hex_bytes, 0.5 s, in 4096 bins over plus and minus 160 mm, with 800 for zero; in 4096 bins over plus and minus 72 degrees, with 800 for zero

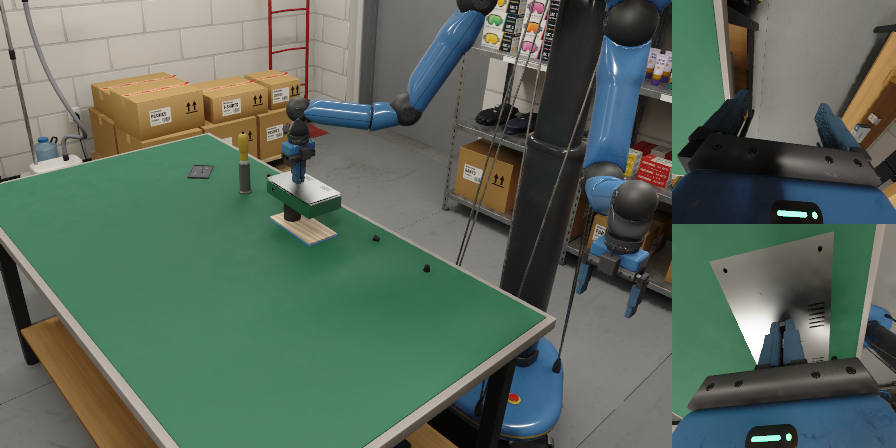R -91 803 1759, 0 100 0, 78 0 62, 8. L 573 714 1023, 0 100 0, 66 0 -75, 94. Base. Camera 965, 2 48 88, 100 -3 0

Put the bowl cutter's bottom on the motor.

7F27FE83B800800800FF9800800800800800800000800800800
